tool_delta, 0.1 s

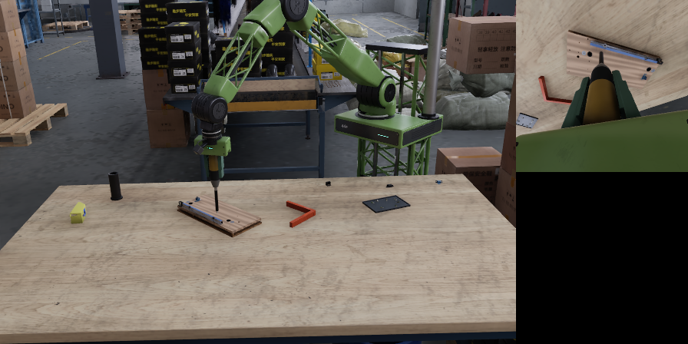R -167 658 1646, 1 100 6, -96 -1 28, 34. Base. Camera 845, -1 37 93, 100 3 0

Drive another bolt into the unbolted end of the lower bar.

R500500502500500500489 B500500500
